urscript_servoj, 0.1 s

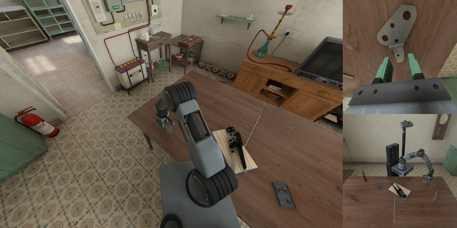R joints -18 51 96 0 33 -31, 513 151 43, -1 -1 -100, -76 65 0, 39. Torso joints 518. Base. Camera 15 156 779, 61 -8 -78, -13 -99 0
servoj([-0.3201, 0.8851, 1.6796, 0.0045, 0.5784, -0.5349])
rq_move(149)
set_torso([0.518])
set_base([0.000, 0.000, 0.0000])

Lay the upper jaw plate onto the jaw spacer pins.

servoj([-0.3212, 0.9209, 1.6603, 0.0042, 0.5621, -0.5246])
set_base([0.000, 0.000, -0.0003])
